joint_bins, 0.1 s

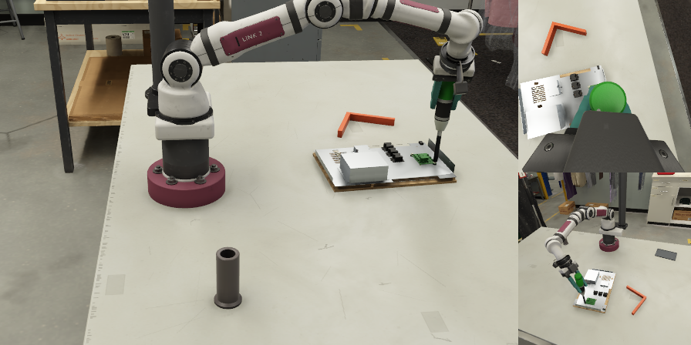R joints 6 61 42 5 89 -116, 584 57 925, 13 48 -87, 97 -25 0, 33. Camera 1 -1324 1496, 11 88 -47, 99 -11 2

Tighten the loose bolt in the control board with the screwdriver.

128 126 133 129 125 128 76
